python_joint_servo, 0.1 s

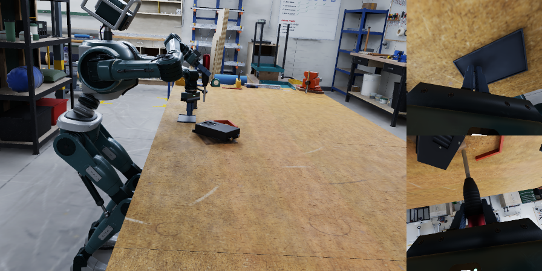R joints 96 24 -73 118 -128 96 -103, 486 -22 286, 78 13 -62, -17 98 0, 33. L joints 78 57 -88 113 -99 85 17, 413 240 23, 0 0 -100, -63 -78 0, 6. Torso joints 284. Base. Camera 431 -1713 511, 3 95 -30, 100 -1 6
right.servo_j([1.677, 0.425, -1.276, 2.066, -2.233, 1.677, -1.805])
right.gripper.move(0.033)
left.servo_j([1.358, 0.996, -1.536, 1.974, -1.732, 1.483, 0.304])
left.gripper.move(0.006)
torso.move(0.284)
base.move(0.000, 0.000, 0.000)

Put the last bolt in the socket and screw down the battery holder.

right.servo_j([1.679, 0.424, -1.274, 2.067, -2.232, 1.678, -1.805])
right.gripper.move(0.000)
left.servo_j([1.351, 0.972, -1.539, 1.971, -1.742, 1.481, 0.326])
left.gripper.move(0.005)
